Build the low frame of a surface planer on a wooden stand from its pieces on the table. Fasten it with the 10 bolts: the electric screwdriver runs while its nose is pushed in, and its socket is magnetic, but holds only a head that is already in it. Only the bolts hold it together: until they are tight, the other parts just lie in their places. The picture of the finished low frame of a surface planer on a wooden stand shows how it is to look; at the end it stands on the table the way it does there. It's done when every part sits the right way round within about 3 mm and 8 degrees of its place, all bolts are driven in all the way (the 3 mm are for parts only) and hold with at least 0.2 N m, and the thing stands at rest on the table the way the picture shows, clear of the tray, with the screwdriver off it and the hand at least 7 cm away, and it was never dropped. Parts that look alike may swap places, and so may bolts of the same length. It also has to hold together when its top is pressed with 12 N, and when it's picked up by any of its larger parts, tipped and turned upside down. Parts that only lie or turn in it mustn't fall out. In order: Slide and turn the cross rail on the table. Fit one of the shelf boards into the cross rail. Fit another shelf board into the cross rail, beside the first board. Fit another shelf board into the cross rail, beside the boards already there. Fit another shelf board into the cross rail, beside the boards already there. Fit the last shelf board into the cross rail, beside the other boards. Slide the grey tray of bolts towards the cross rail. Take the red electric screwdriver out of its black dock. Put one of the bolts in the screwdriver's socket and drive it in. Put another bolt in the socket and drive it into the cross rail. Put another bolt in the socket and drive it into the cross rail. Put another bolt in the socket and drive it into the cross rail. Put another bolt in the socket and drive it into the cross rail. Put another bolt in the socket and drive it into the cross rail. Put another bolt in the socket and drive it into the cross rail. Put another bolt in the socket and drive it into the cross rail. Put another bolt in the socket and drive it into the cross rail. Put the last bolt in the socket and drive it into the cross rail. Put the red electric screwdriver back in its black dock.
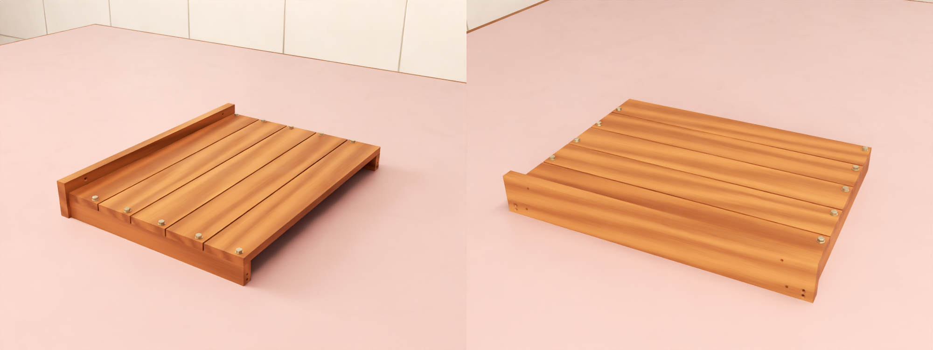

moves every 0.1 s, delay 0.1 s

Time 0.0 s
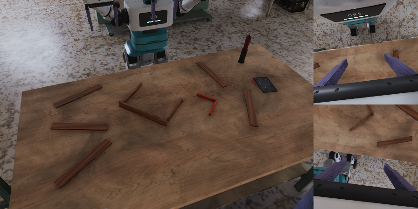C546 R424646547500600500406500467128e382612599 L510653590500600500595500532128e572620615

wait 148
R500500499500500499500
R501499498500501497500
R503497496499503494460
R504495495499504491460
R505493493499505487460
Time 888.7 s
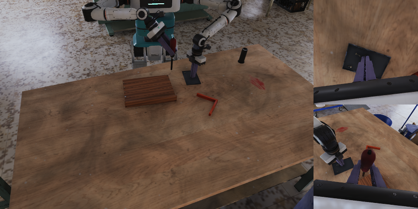C546 R522670520564570469457500410029e406629558 L559734549497600498556500417002e616635591

L500495500
L500493500
L500493500
L500495500
L500497500
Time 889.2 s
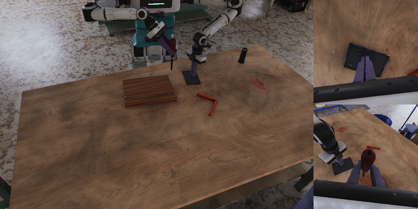C546 R523670520564570469457500410029e406629558 L559731549497600498556500417002e617634592

hold
hold
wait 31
L500499500499500500509
L500497500
L500494500500501500500
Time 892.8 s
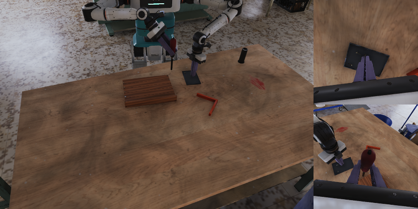C546 R523670520564570469457500410029e406629558 L559730549497600498556500417002e617634592

L498492499499504498500
L496491499498506496500
L495491498497509494500
L495492496496512493500e491491488
L495493495495514491500
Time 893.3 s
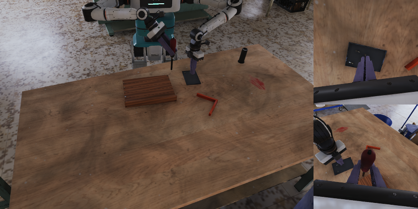C546 R523670520564570469456500410029e406629558 L557726548503600494546493411003e615632590

L494494494495515491500
L494494493495515491500
L494494493494515491500
L493494495494515491500
L493494495495515491500
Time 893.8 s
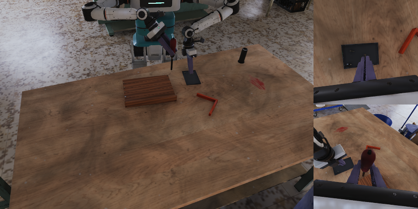C546 R523670520564570469457500410029e406628558 L554722544517597480516477404003e609628583

L494494494495515490500e484492487
L494494494495515490500
L493494494495515491500
L492494494495515491500
L492495494495514491500
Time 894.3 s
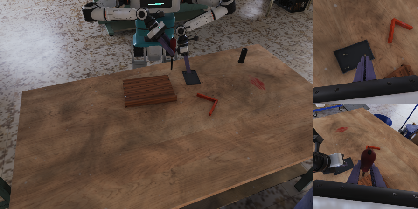C546 R523670520564570469457500410029e406629558 L550719541525590464483468407003e601625576

L491495493494514491500
L490495493494515491500
L491495494494515490500
L491495494494515491500
L490495493494514491500
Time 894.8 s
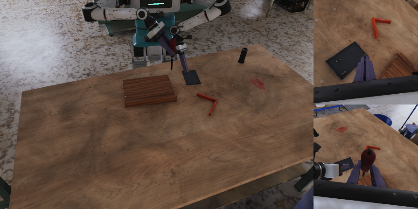C546 R523670520564570469456500410029e406629558 L545716538528580447452464420003e592624571

L490495494494514491500e481495492
L491494494493514490500
L491494494493514490500e491508495
L490495494493514491500
L490496494492514491500
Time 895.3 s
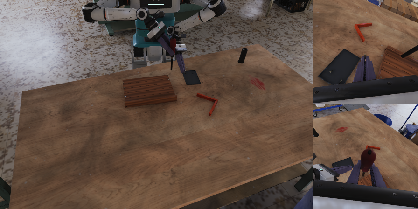C546 R522670520564570469457500410029e406629558 L540713534525567430426466441003e583624567

L489496493492514491500e488505495
L488496493492514491500e495512497
L488496494492514491500e496514498
L488496494491513491500e498516499
Re499500500 L489495493490513491500e503519501
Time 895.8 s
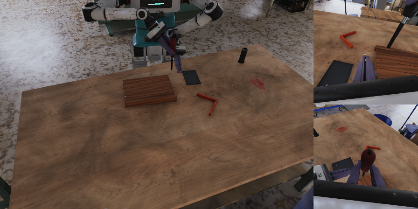C546 R523670520564570469457500410029e406629558 L533711531514551415409473469003e579629565

L490494494490513492500e507520502
Re499497500 L489495495489513492500e507519503
L487497495489513492500e506522504
L487496494489512492500e506519505
L487498495488512492500e507521506
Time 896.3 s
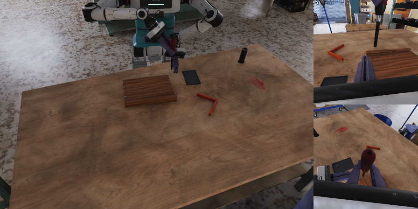C546 R522670520564570469457500410029e406629558 L527709527498532405401485497003e581639566

L487497494488511493500e507519506
L488498493489510494500e507516506
L490498492491509495500e506511505
L492500493493507497500e505507504
L494500492496504498500e504506503
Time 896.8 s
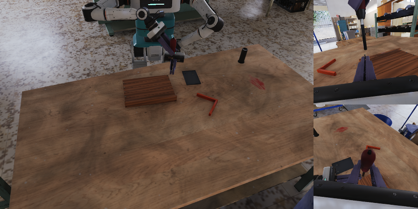C546 R522670520564570469457500410029e406629558 L520707523483513402401498517003e585649569

L497500493
L499501495e504503503
hold
L500500500
hold
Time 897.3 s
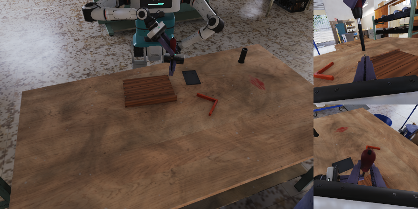C546 R523670520564570469457500410029e406629558 L519708521481511402402500519003e587651571

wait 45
R500500500
R500501500
R499503500
R499504500
R499505500
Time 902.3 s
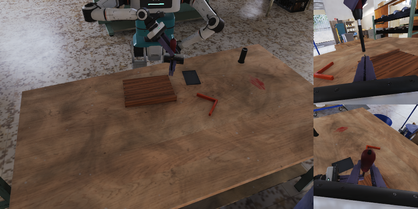C546 R522671520564570469457500410029e406629558 L519708521481511402402500519003e587651571

R500505500
R500503500
R500501500
R500501500
R500502500
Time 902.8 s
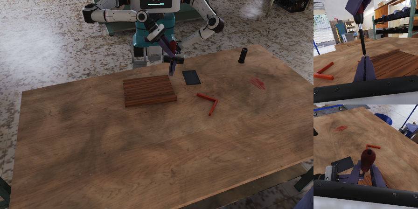C546 R522673520564570469457500410029e406631558 L519708521481511402402500519003e587651571

R500502500
R500502500
R500503500
R500504500 L500498500499500500500
R499504500
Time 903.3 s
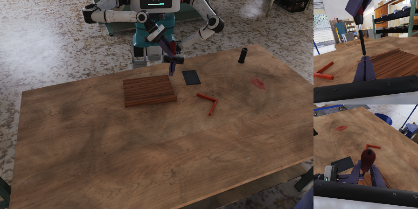C546 R522674520564570469457500410029e406631558 L519708521481512402402500519003e587651571

R499504500
R499505499
R499506499
R499506500
R500506500
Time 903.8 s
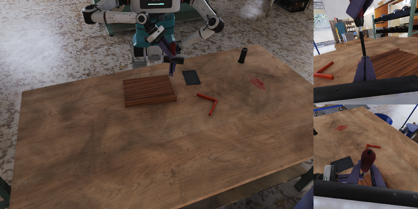C546 R522675520565570469457501410029e406632558 L519708521481512403402500519003e587651571

R500506501
hold
hold
hold
L499497500
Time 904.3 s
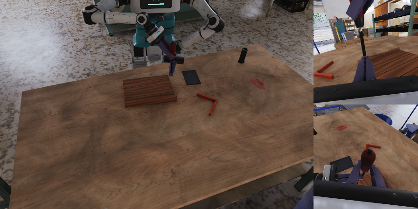C546 R522676520565570469457500410029e405632558 L519708521481513403402500519003e587650571

hold
R500503501
R500501501
R500500501
R500499502
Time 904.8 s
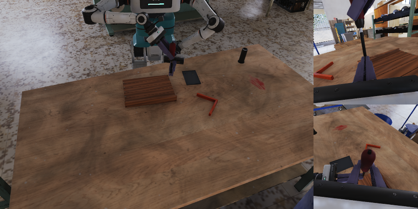C546 R522676520565570469457500410029e405632558 L519708521481512403402500519003e587651571

R500500502
hold
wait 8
R500500501
hold
hold
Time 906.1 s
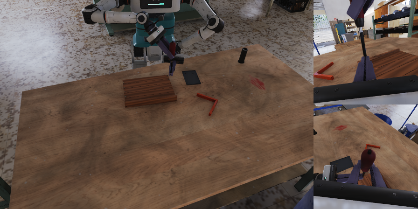C546 R522675520564570468456500410029e405632558 L519708521481511402402500519002e587651571

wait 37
L500500500500500500515
L500500500500500500514
hold
hold
hold
L500500503e504504503
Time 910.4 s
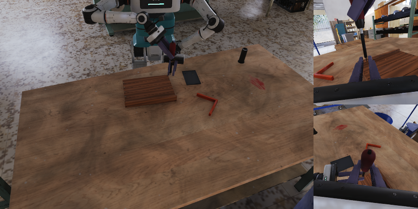C546 R522676520564570469457500410029e406632558 L519707521481511402402500519016e587651571

L500500506
L500501510501500500500e507507505
R500500500 L499502512503500499497e508508507
R500503500 L495506513506500499509e508509507
R500508501 L490509512510500499497e506509506
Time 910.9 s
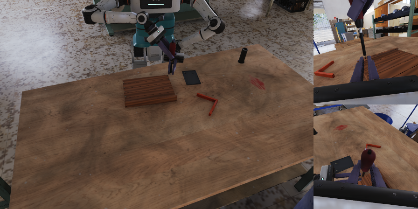C546 R522676520564570469457500410029e406632558 L519708525481513403402500519013e590654573

R501517501 L487512509513500498500e504509505
R501522501499500499500 L484513507514500497500e500507503
R501524501 L484514507515500497496
R500521501 L484514508515501497509
R500515501 L487515507513501498497
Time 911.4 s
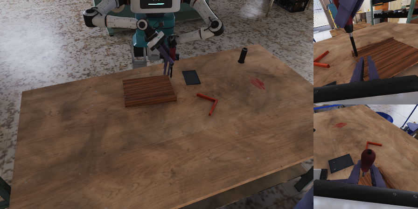C546 R523685520565569469457500410029e406637558 L512714530483537409402500518008e590658575

R501509501 L490516505511500499500
R501505501 L493516504507500499500
R500503501 L495515502504500499497
L498512501502500500497
L500508501
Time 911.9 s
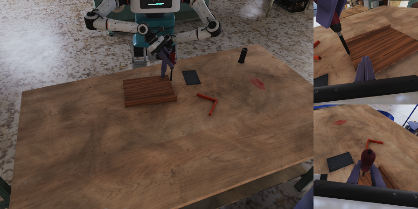C546 R523691521565570469457500410029e406640558 L507723532484553417402500519000e585659573

L501505501
L501503500
hold
hold
hold
hold
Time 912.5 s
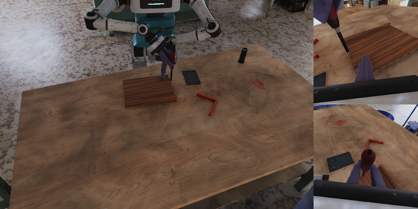C546 R523691521565570469457500410029e406640558 L507725532483552416402499519000e585660573

hold
hold
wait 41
R500501500
R499503500
R499505500
